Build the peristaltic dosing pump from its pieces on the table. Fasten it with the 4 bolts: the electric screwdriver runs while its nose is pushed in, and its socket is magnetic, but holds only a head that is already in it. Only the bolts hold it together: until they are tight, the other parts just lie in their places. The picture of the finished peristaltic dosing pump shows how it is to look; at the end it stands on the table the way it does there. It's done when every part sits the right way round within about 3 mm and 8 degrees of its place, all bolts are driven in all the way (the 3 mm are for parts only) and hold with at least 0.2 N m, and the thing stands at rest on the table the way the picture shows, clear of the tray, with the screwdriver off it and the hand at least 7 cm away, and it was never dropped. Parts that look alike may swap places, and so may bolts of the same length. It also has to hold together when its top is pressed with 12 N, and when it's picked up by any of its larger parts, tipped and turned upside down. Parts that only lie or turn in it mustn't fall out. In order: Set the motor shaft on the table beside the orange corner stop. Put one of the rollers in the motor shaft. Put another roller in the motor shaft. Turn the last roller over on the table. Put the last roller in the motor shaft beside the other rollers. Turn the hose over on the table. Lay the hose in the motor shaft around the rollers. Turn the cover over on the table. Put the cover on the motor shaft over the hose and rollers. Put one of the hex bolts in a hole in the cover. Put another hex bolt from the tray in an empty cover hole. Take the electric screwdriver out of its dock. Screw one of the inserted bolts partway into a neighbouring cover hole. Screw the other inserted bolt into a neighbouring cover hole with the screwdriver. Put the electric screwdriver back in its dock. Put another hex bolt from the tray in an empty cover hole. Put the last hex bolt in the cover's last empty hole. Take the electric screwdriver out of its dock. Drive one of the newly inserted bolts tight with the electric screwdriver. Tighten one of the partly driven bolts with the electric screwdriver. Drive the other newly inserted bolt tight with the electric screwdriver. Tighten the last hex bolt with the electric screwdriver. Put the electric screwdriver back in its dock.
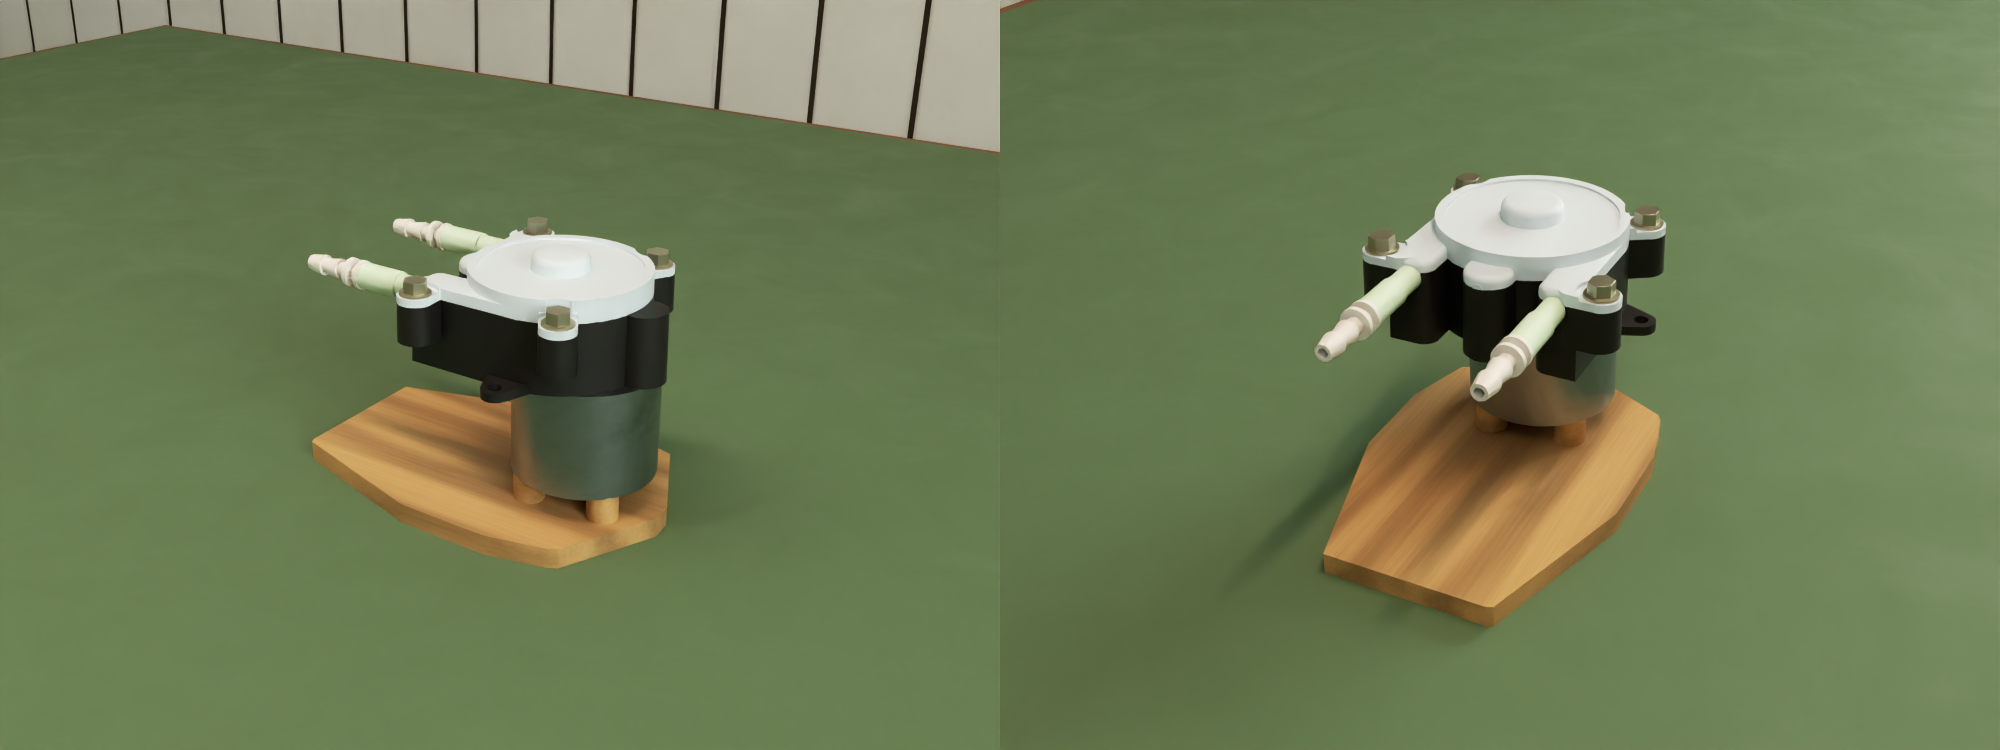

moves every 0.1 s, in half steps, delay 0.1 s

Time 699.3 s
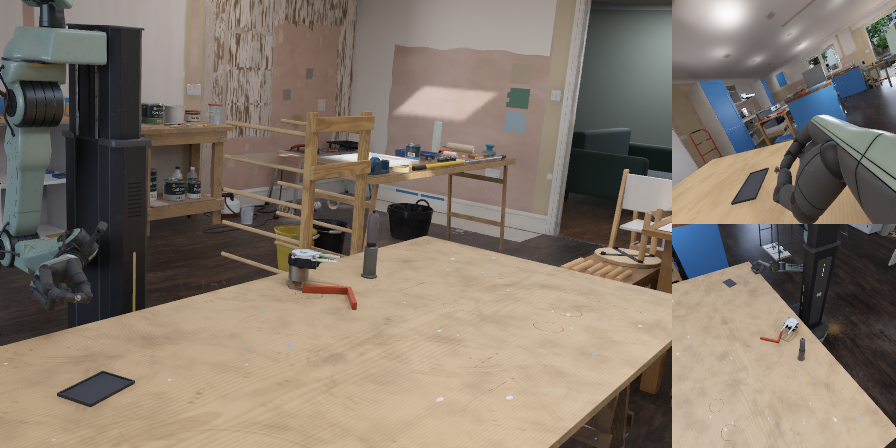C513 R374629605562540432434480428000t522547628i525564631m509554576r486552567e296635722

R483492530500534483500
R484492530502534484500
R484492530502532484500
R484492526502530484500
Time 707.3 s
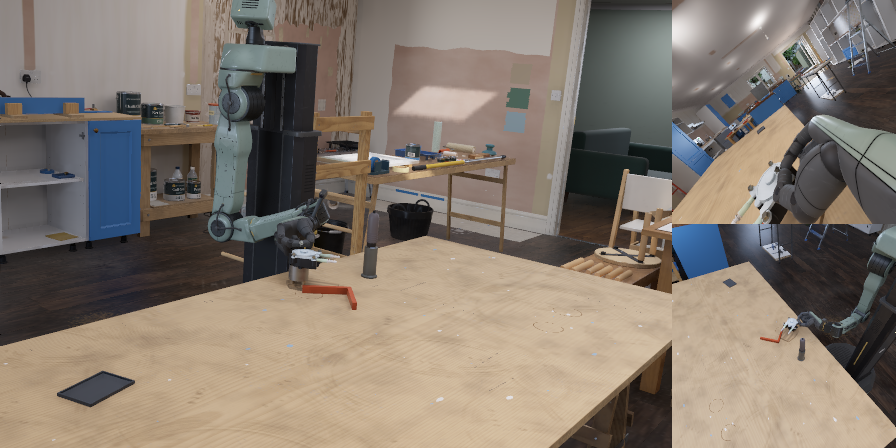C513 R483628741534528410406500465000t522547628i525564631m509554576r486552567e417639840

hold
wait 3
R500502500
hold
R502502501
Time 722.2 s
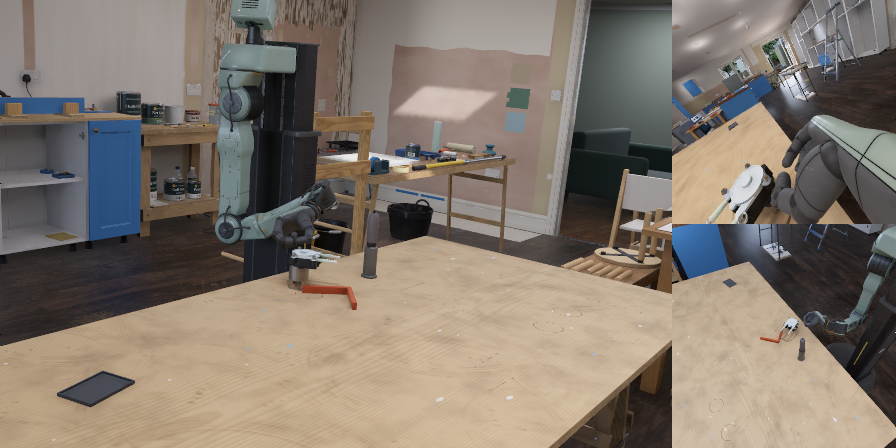C513 R479628751522547414403507479001t522542629i524571630m508552589r487548580e423639836

R500500500
hold
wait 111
R500496500500498500500
R502486501501496503500
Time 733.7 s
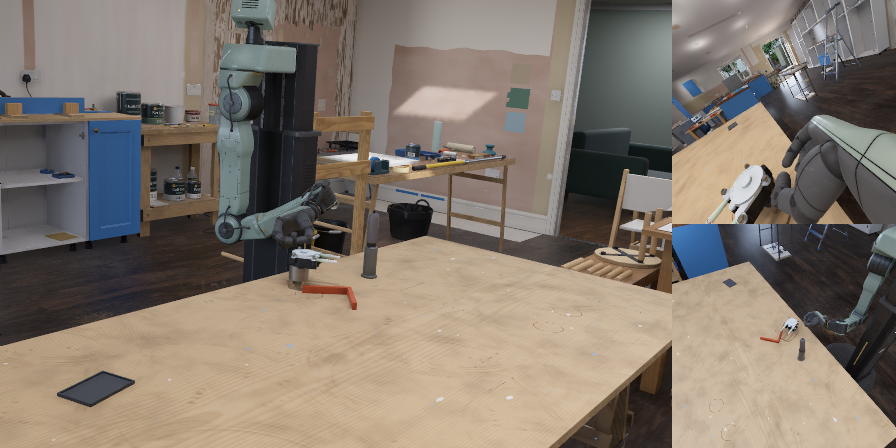C513 R479628751522547414403507479001t522542629i524571630m508552589r487548580e423639836

R506476500504492506500
R515480501508486512500
R519490501511480517500
R523494500512476519500
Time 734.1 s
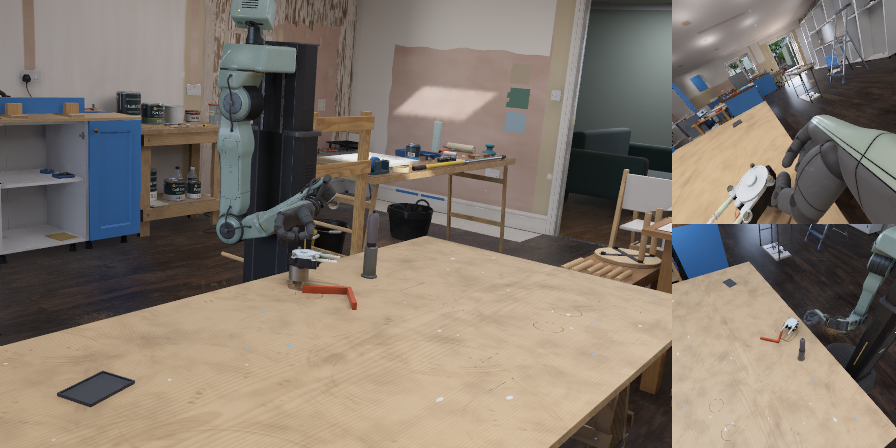C513 R481625752525551418404503473001t522542629i524571630m508552589r487548580e425639836

R523494500514474520500
R523496502513472522500
R523496502511472521500
R522498504511474521500
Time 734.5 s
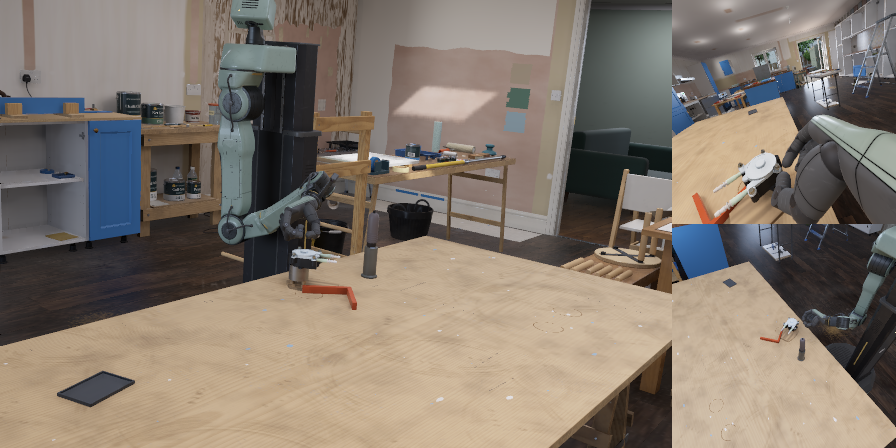C513 R486624752531563429412492454001t522542629i524571630m508552589r487548580e426640835

R520500503509474521500
R520502503509472521500
R521504506509470521500
R520502510508470520500
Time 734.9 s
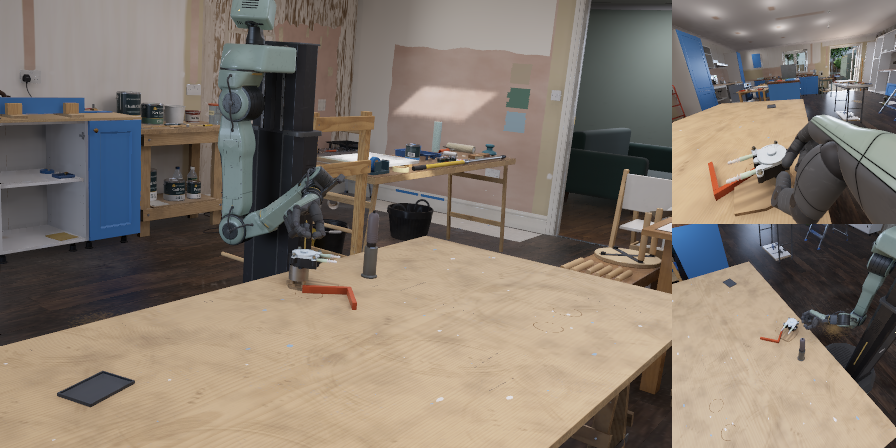C513 R491624753533574441425482436001t522542629i524571630m508552589r487548580e427640835

R520502510508472520500
R520504510508472520500
R520506510508470520500
R519504511506470519500
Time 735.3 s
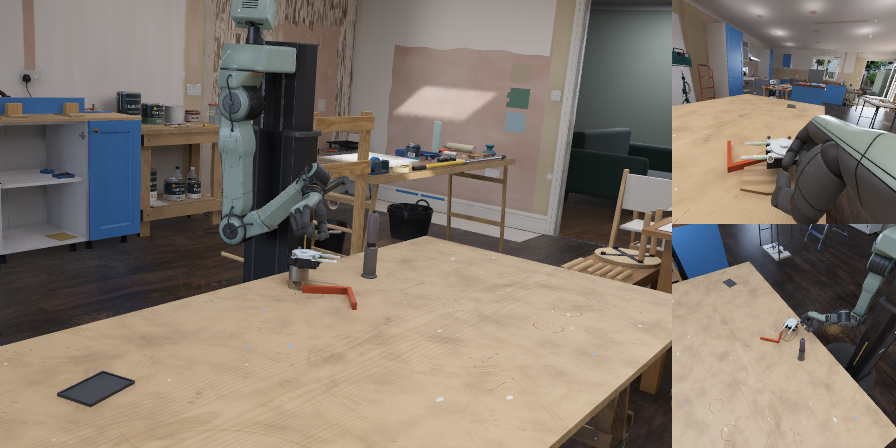C513 R495625756532582453445476420001t522542629i524571630m508552589r487548580e427640835

R519502513504470518500
R520504516504470518500
R519504513504470518500
R519504513502468518500
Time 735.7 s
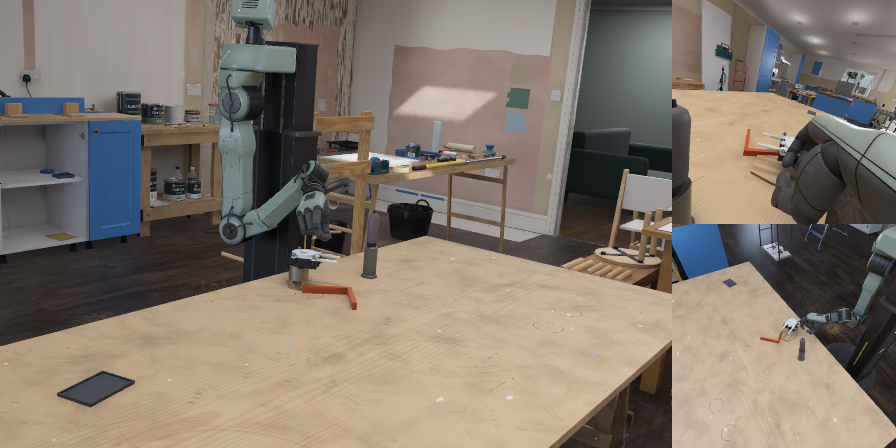C513 R499627759528589463468473409001t522542629i524571630m508552589r487548580e427640835

R516504514501468520500
R515502516499470519500
R516502514498468516500
R516504514498468516500
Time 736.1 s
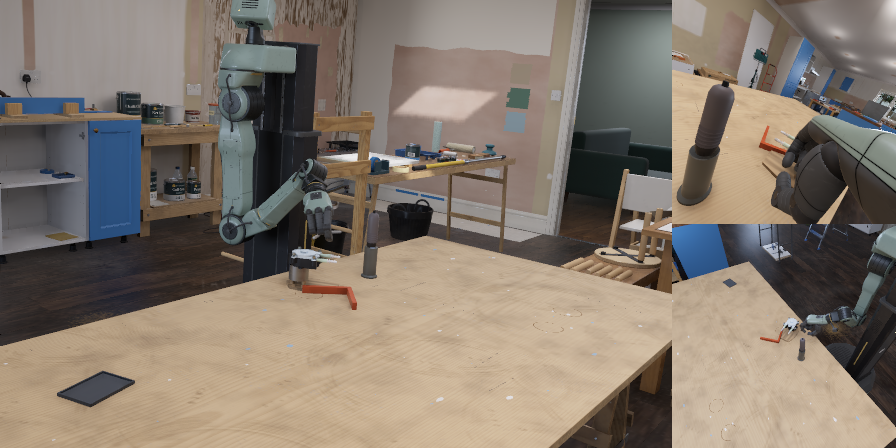C513 R503627763522593470495470405001t522542629i524571630m508552589r487548580e427640835

R513504516498468516500
R513502518498468516500
R513502518496468516500
R515502516494468515500
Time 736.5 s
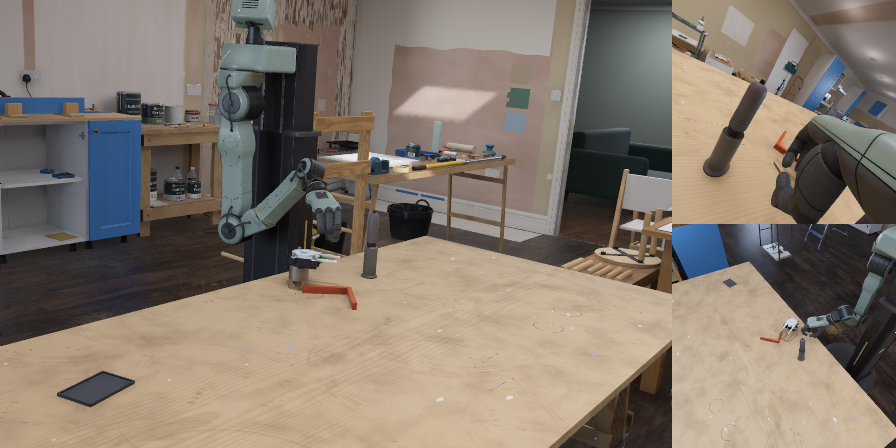C513 R505628766516595473523470407001t522542629i524571630m508552589r487548580e426640835

R513502516493468514500
R513500518493468514500
R513500518491468514500
R513500516491468512500
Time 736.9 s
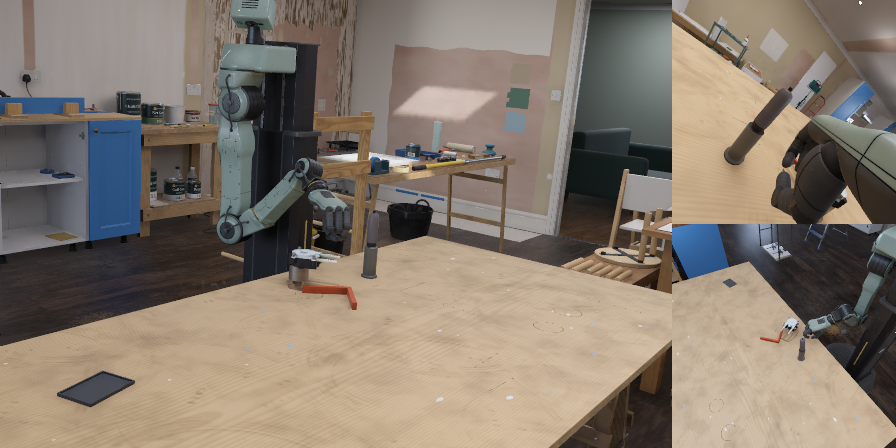C513 R508628769512595471548469418001t522542629i524571630m508552589r487548580e425640836

R513500516490468511500
R513500516488468510500
R513500516488468510500
R512498513486468510500
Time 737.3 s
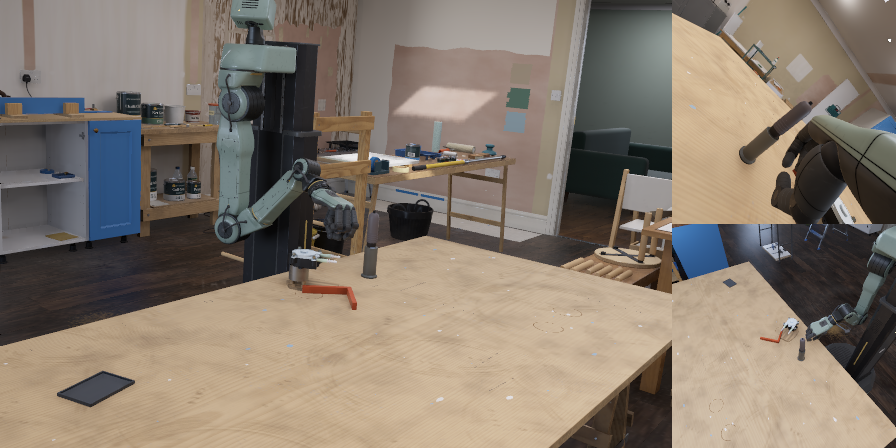C513 R511628773510593465569469435001t522542629i524571630m508552589r487548580e423639837

R510498512484468509500
R510498514484470509500
R510498512482470508500
R513496511481470506500
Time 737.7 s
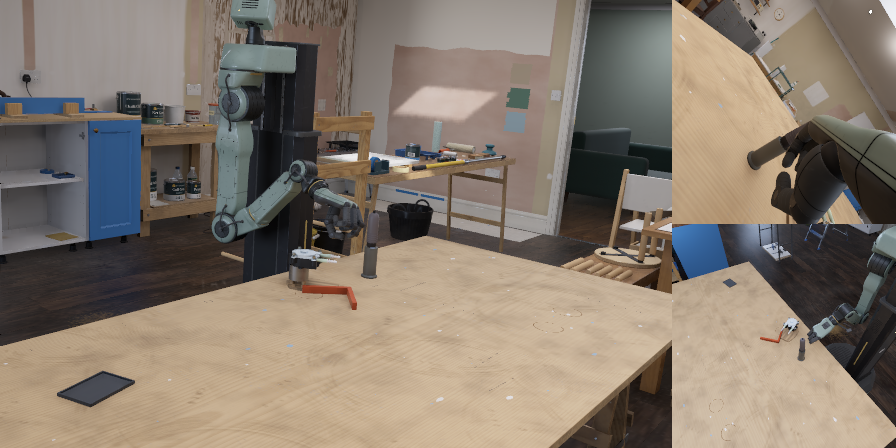C513 R514628775512589457585468458001t522542629i524571630m508552589r487548580e420639838

R511496510479472505500
R512494509479472505500
R510494508477472504500
R510494508475474504500
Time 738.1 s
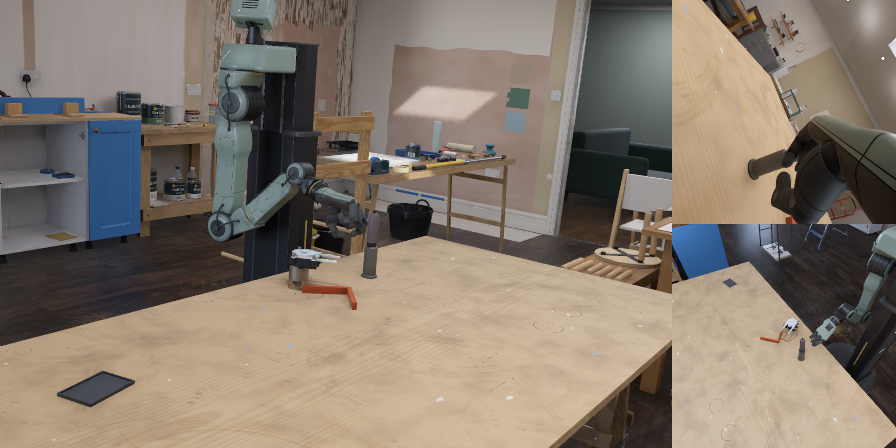C513 R517626777519582446593468483001t522542629i524571630m508552589r487548580e417639840

R509494510475474504500
R510492508473476503500
R511492506472478500500
R509492505472478500500
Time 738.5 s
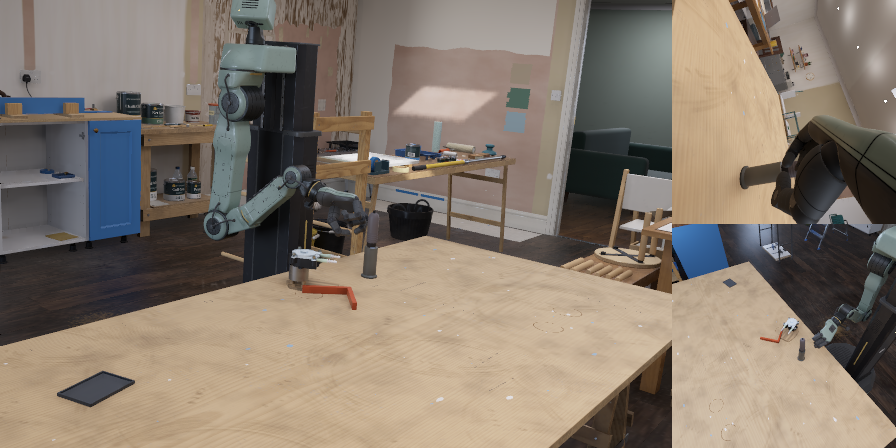C513 R519624778528571435595470508001t522542629i524571630m508552589r487548580e413638843

R507492505470478500500
R508490503468480499500
R506490502468484499500
R504490501468486499500
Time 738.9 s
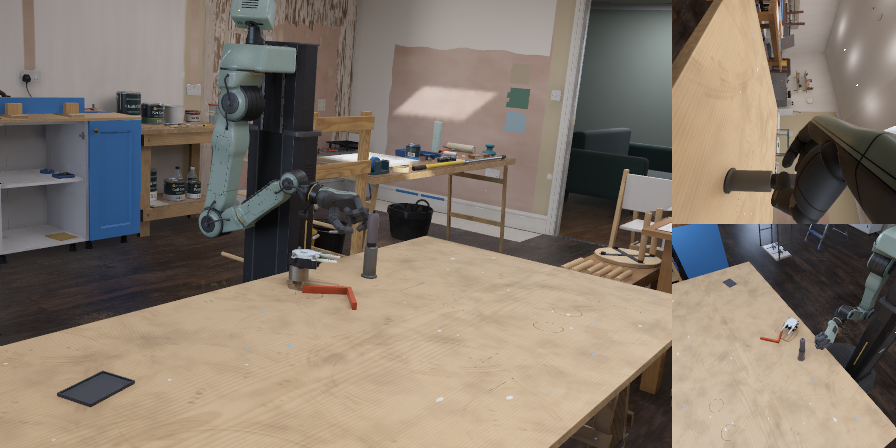C513 R522621779539555426592475530001t522542629i524571630m508552589r487548580e408637846

R502490501467486496500
R501492498465488496500
R498492499465490498500
R496494499465492498500
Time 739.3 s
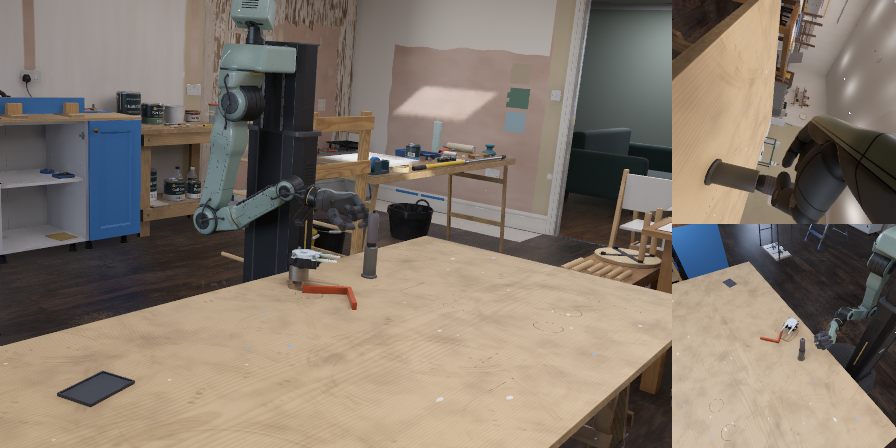C513 R523618779547534419588483544001t522542629i524571630m508552589r487548580e403636849

R495498496465494498500
R494502493467496496500
R493504495472498496500
R493504495477500498500
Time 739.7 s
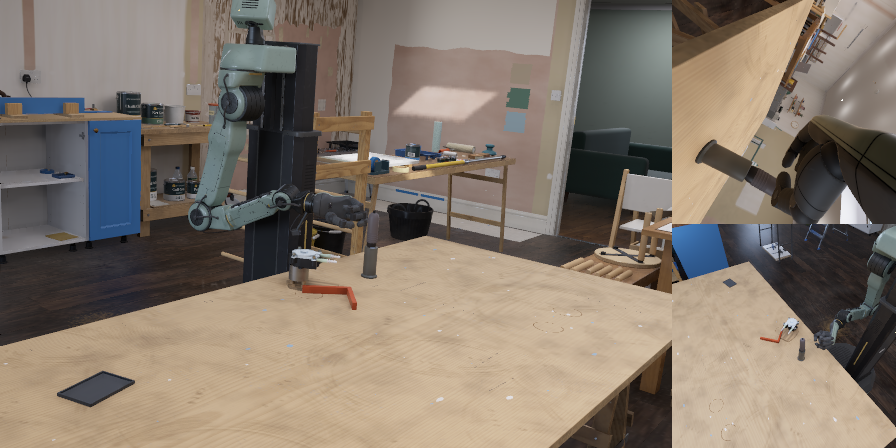C513 R522617778552511415586494551001t522542629i524571630m508552589r487548580e398634853

R495504496483500500500
R498502499492500499500
hold
R500500500
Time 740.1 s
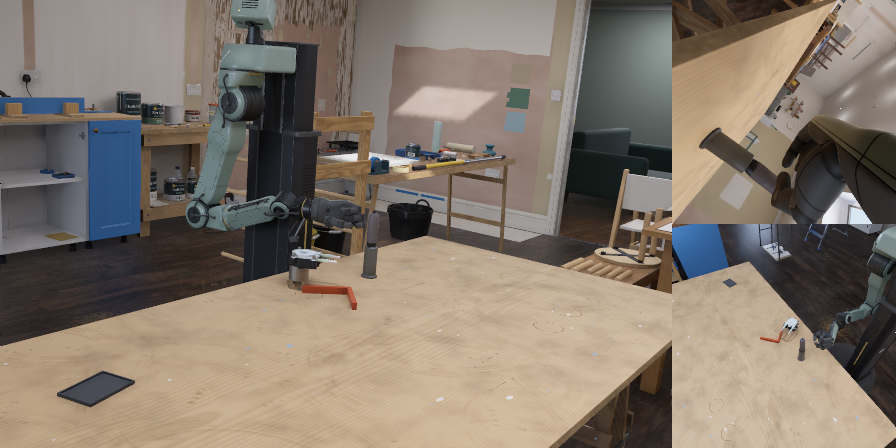C513 R521617777552500414586499552001t522542629i524571630m508552589r487548580e395633855

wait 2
Rt500498503i499504505m500500503
Rt500487513i497518516m499500517r500499511
Rt500467520i499536520m498520545r499505537
Rt500453516i500543513m497556555r497544562
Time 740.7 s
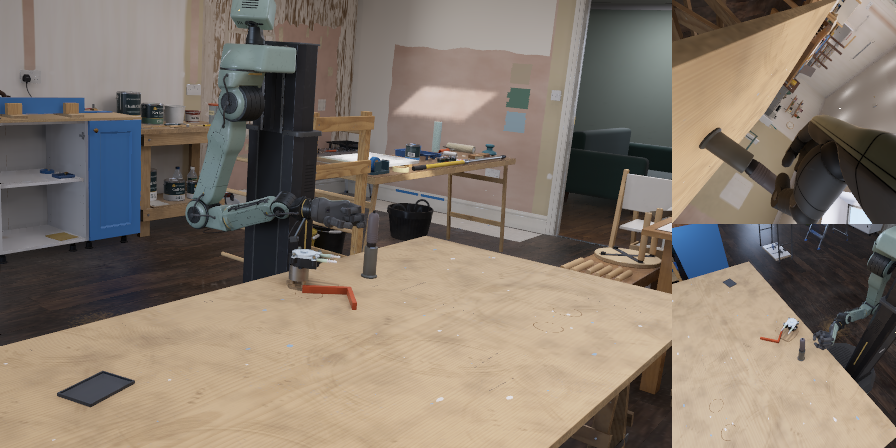C513 R521617777552500414586499552007t522539633i523577638m508552595r487548582e396633855

Rt500462506i503533502m498570540r494572554
Rt498476499i505518498r496562529
Rt497490498i504507498m500525501r502540503
Rm500509500r502517497
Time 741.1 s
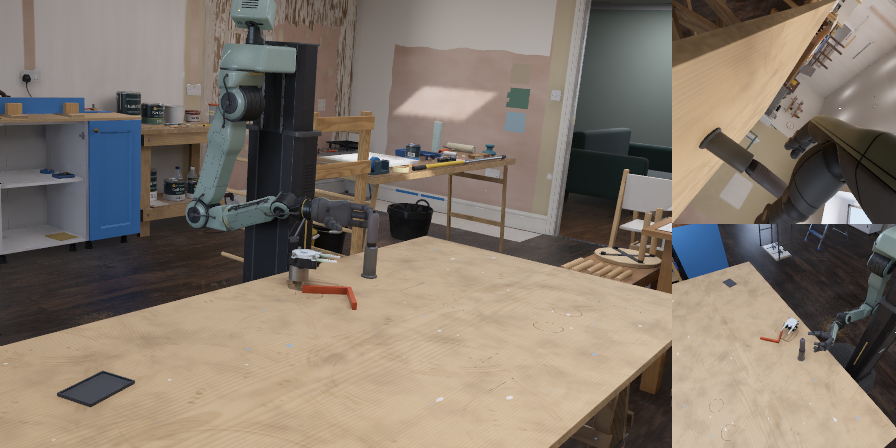C513 R521617777552500414586499552108t522492649i524620651m505617650r481609648e396633855

Ri501504499m500504500r502510498
hold
hold
hold
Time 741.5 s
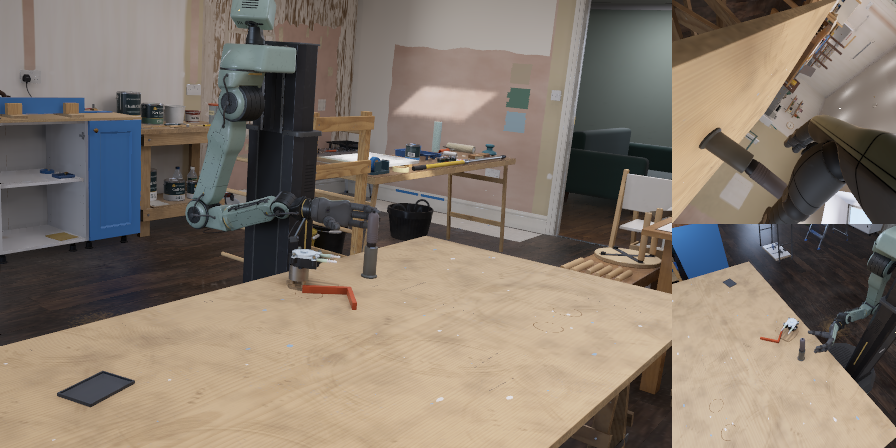C513 R521617777552500414586499552115t519487648i527624649m505626650r484626645e396633855

hold
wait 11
R504502489
R512504474
R518504462
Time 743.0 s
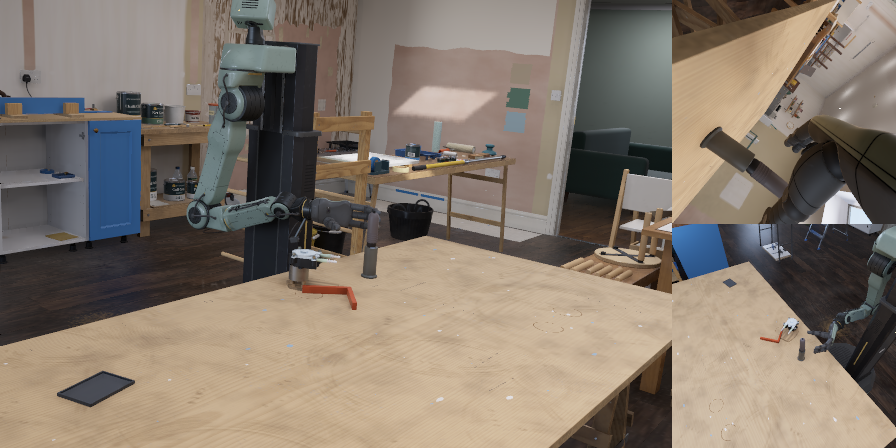C513 R522617776552500415585499552115t519487647i527625649m505626650r484627646e396633855

R524504453
R527506450
R529504451
R529500451
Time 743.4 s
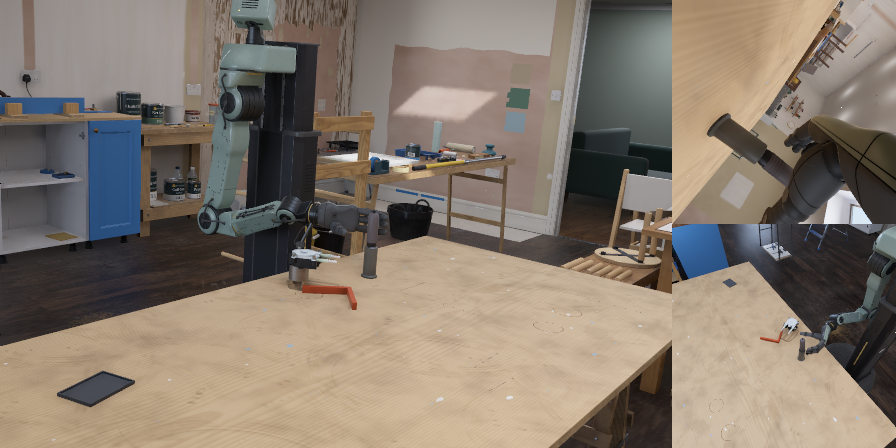C513 R527618766552500415585499552115t519487647i527625649m505626650r484627646e406636851

R531498452
R528498453
R526498454
R522500459
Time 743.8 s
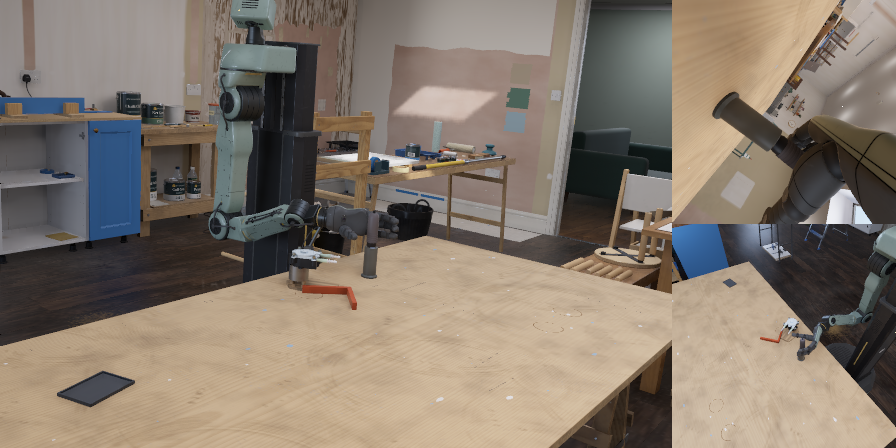C513 R534618755552500415585499552115t519487647i527625649m505626650r484627646e417639844

R518500468
R511502483
hold
R500500500
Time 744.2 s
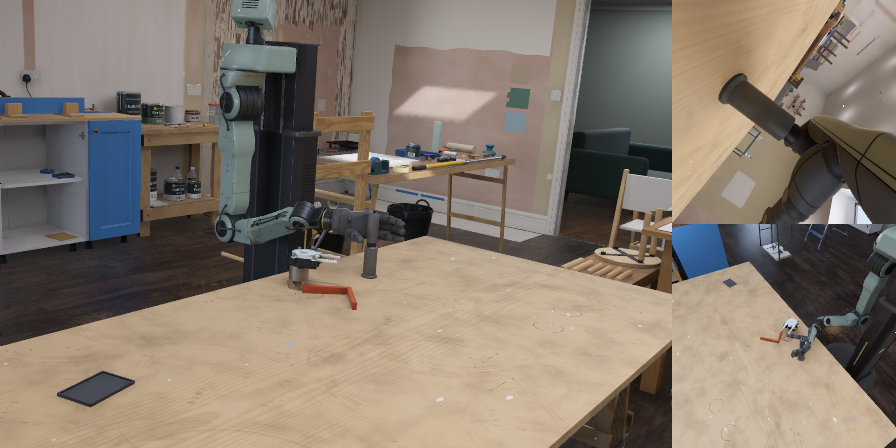C513 R537619749552500414586499552115t519487647i527625649m505626650r484627646e423639838

hold
hold
Rt502505502i500487503m500496500
Rt510525505i501449496m501473497r500482502
Rt519562496i500424466m502431469r501441489
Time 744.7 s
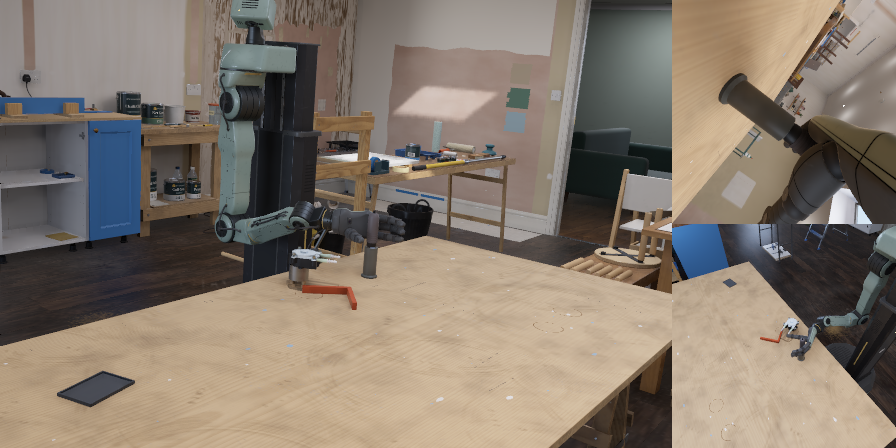C513 R537618749552500414586499552112t520489648i527617651m505623650r484626646e423639838

Rt520574483i501440431m502430443r502421454
Rt513560476i500476434m502455435r503441427
Rt505529481m501487457r502475442
Rt502517486i500503485m500498485
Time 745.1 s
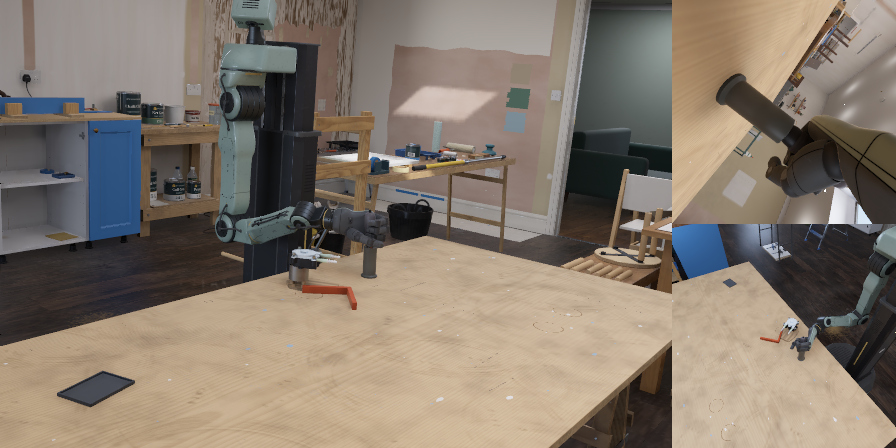C513 R538618749551500414586499551000t542566634i528547587m507548590r486543589e423639838

R496500500497498501500t501506493i500504491m500500494r500501494
Rt499505495i499505491m500501494r500501494
Rt501504496i499505491m500501493r500501493
Rt501504496i499506490m500501493r500502493
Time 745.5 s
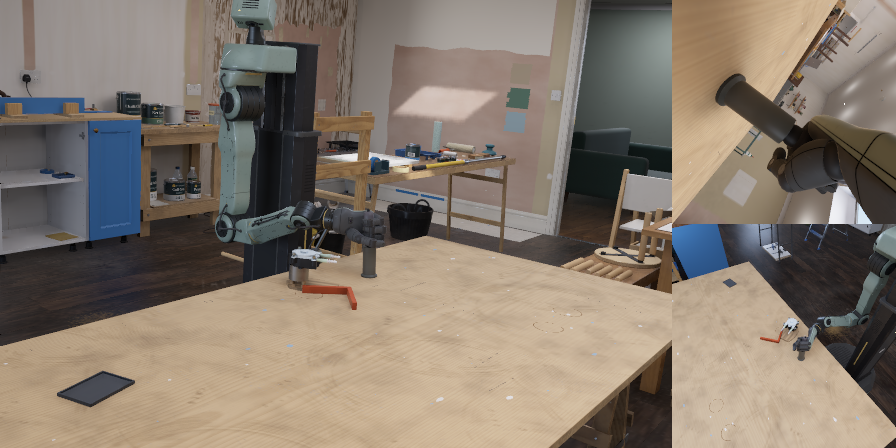C513 R538618749551500414586498551000t542572627i527546582m507545583r487542577e423639838

Rm500502492r500502493
Rt500504497i500507490m500503492r500503493
Ri500508490r500503493
Ri500509490m500505493r500504493
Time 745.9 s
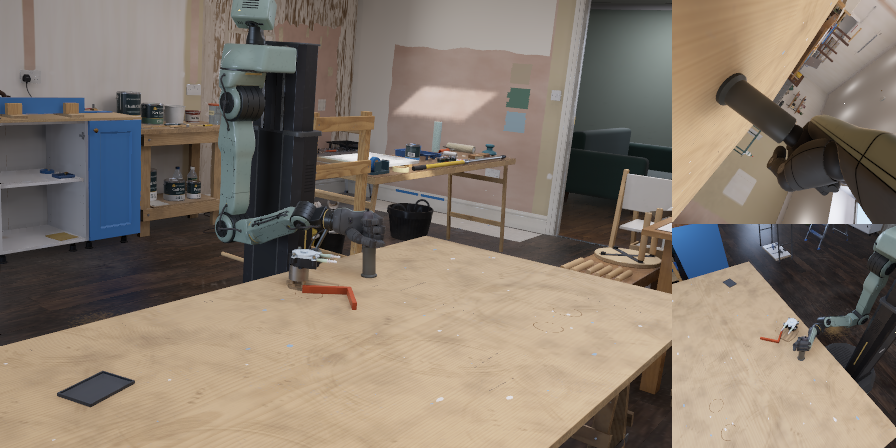C513 R538618749551500414586498551000t544573624i527546580m507544580r487542574e423639838

R496502500r500505493
Rm500506493
Rm500507493r500506493
Rr500507493
Rm500508493r500507492
Ri500509490m500509493r500508492
hold
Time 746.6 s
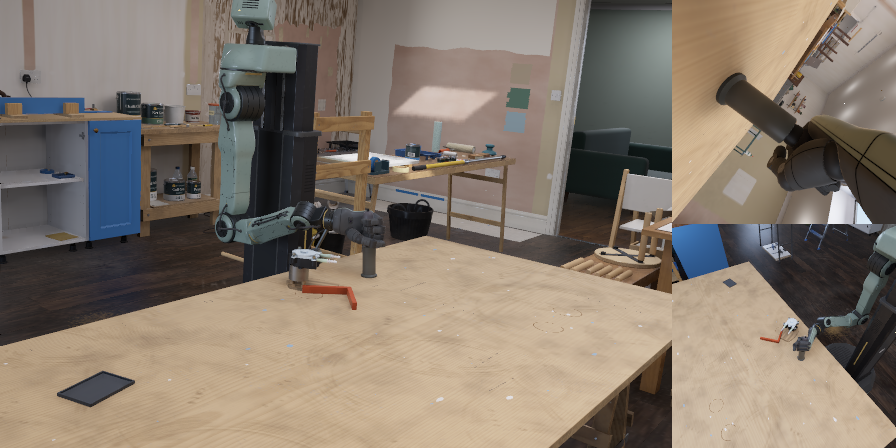C513 R538618749550500414586498550000t544574624i526546580m507545579r487542573e423639838

hold
hold
hold
Rt500503498
Rm500509494
hold
Ri501509490r499508493
hold
hold
hold
Rt499503498
hold
hold
hold
hold
hold
hold
hold
Ri500509490
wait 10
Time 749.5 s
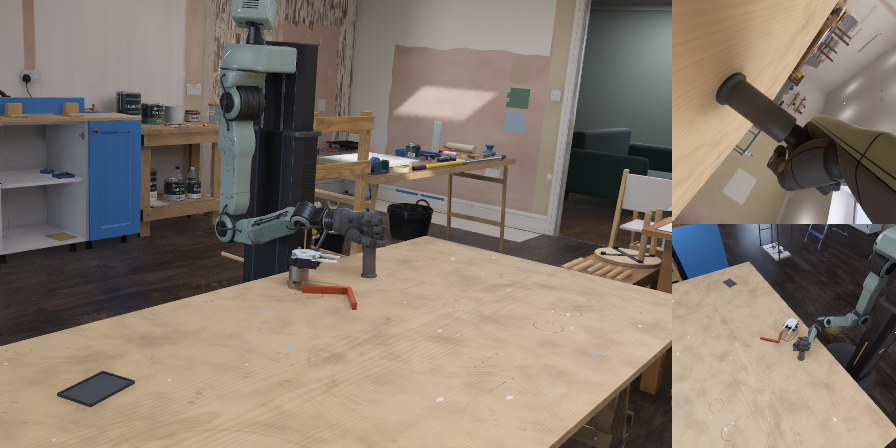C513 R538618749550499414586498550000t544574624i526546580m507545580r487542573e423639838

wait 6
Rm501509494
hold
Ri501508489
hold
Rm500509494
hold
hold
R496494500
R494480500
R494460500
R495444502
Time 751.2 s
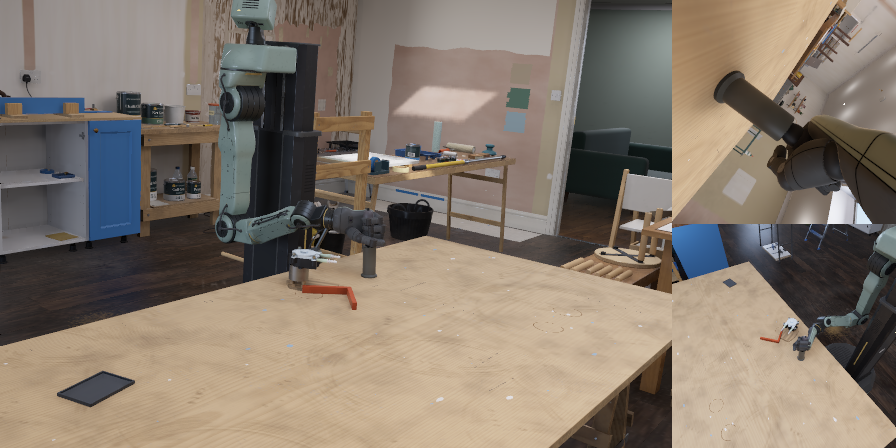C513 R538616749550499414586498550000t544574624i527546580m507545580r487542573e423639838

R497436501r500509493
R497438501i500509490m499509493
R500438500
R500440500
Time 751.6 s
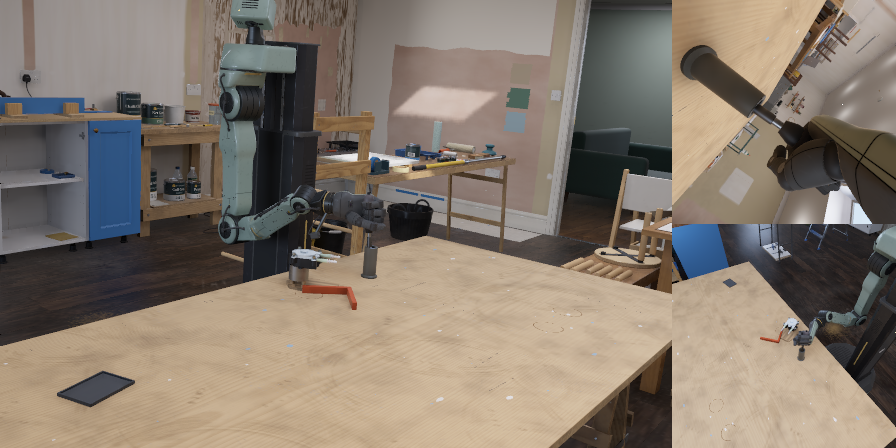C513 R537604749551499414586499551000t544574624i527546579m507545580r487543573e427640835

R500446500
R500456500
R500470500m500509494
R500486500
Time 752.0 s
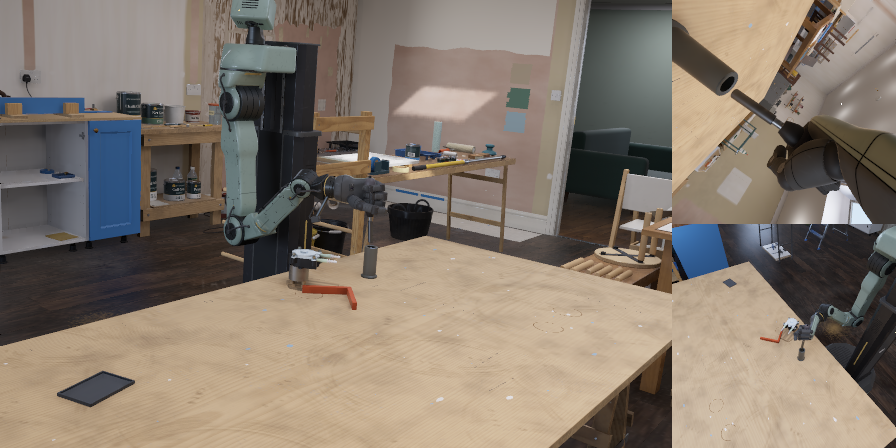C513 R537593749552499414586499552000t544574624i526546579m507545579r487543573e432639830

hold
R500500500
R500500500502500501500
hold
Ri501509491m501509494r499508492
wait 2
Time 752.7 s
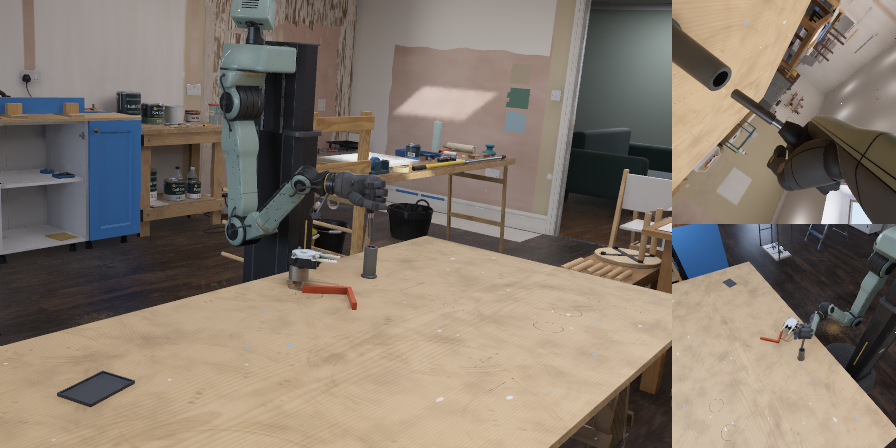C513 R537591749552499414586499552000t544574624i527546579m507545580r487543573e433639829

hold
Rm500509494
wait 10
Rm499509494
Ri500510492
hold
hold
hold
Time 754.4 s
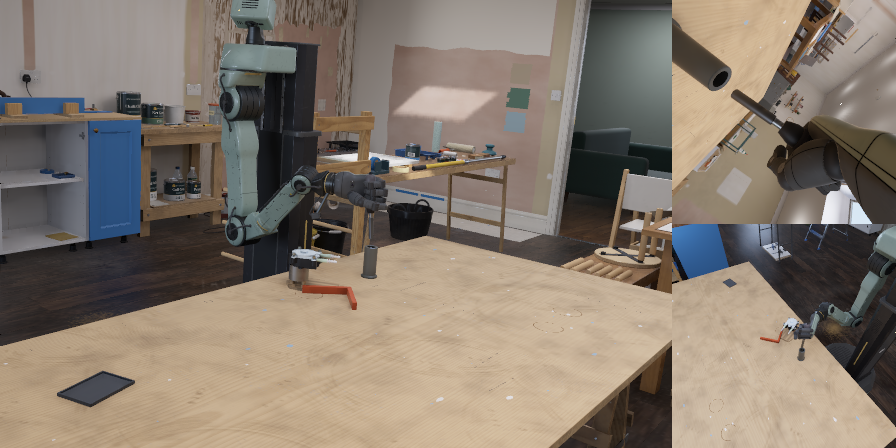C513 R537591749552499414586499552000t544574624i526546580m507546580r487543573e433639829

hold
Rm500509494
hold
hold
Rm501509493
Ri501509491
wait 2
Rm500509494
hold
R500492500r500508492
R498472499
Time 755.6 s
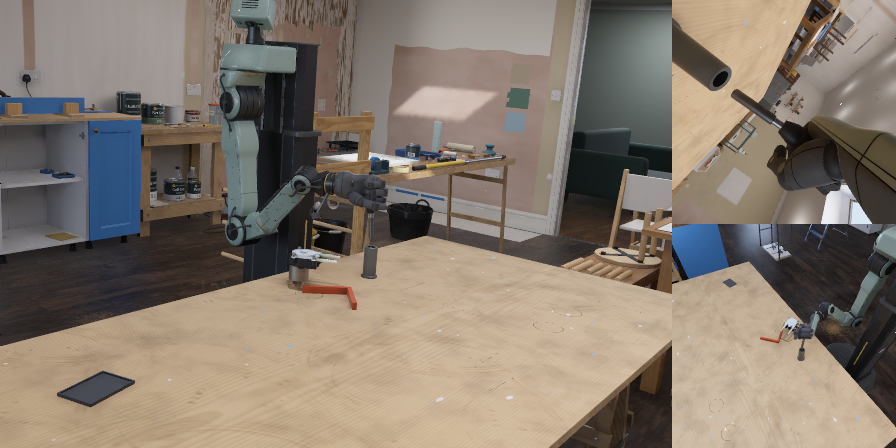C513 R537591749552500414586499552000t544574624i527546579m507545579r487543573e433639829

R489460494502506501500
R473466481503518503500
R455478471504528506500
R445486465505534508500
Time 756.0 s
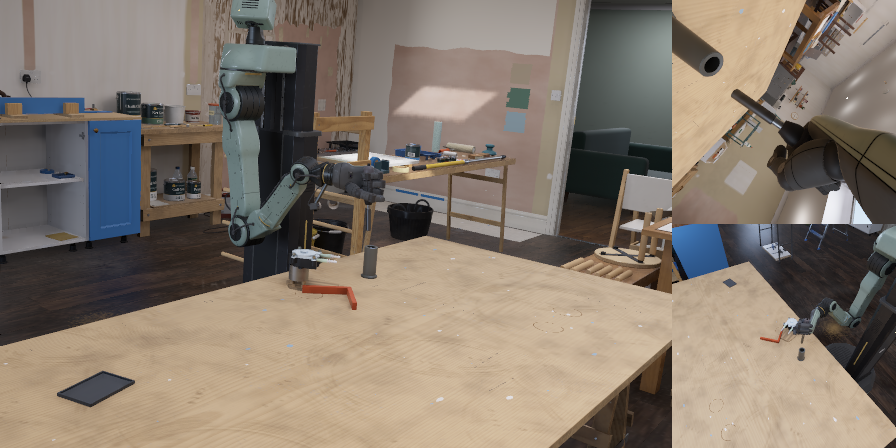C513 R533584746544501410590500544000t544574624i527546579m507545579r487543573e436639826

R442492461505536508500
R442494461504538508500
R440496465504538508500
R442498468505538508500i501510492
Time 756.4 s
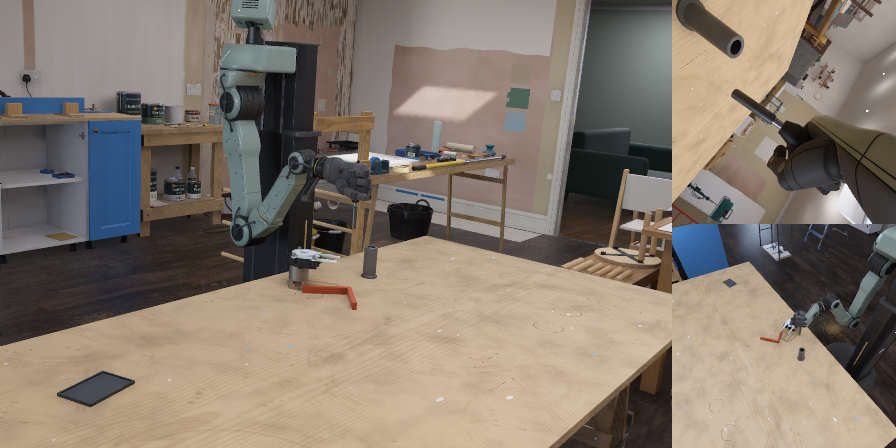C513 R519583737519505402598505519000t544574624i527546579m507545579r487543573e438638825

R442502466505538508500r499508492
R445504465505538508500
R447506465505538508500m499509494
R447508465504538508500
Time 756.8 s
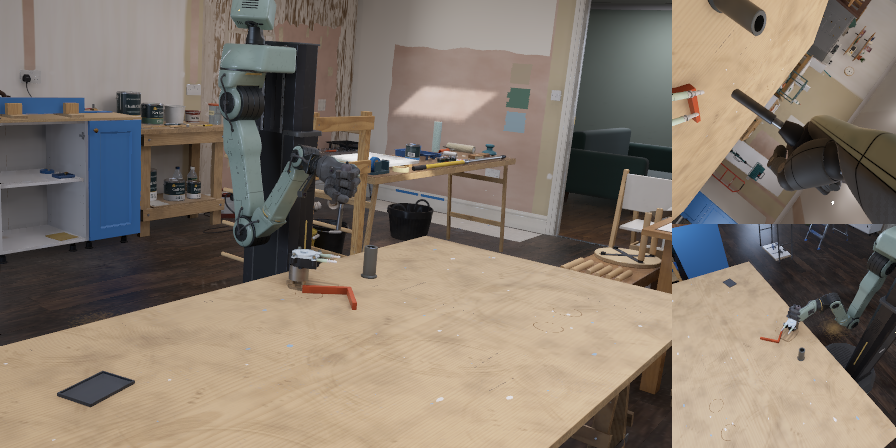C513 R506584730491509401599511492000t544574624i527546579m507546579r487543573e440638823

R445508465504538508500
R443510464506538507500
R443512464506538507500
R445516465505538508500m500509494
